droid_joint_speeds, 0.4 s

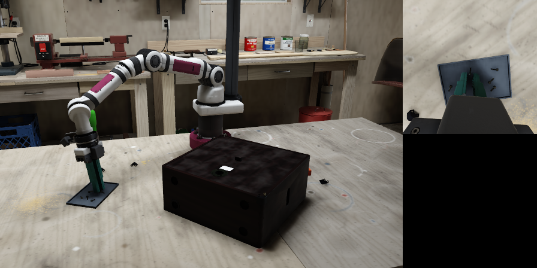R joints 61 67 53 -10 74 -134, 297 -442 21, 12 13 -98, 74 -67 0, 11. Camera 1333 -389 553, -91 24 -34, 26 97 0

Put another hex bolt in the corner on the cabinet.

[0.00, 0.03, 0.00, 0.01, -0.03, 0.00, 0.86]
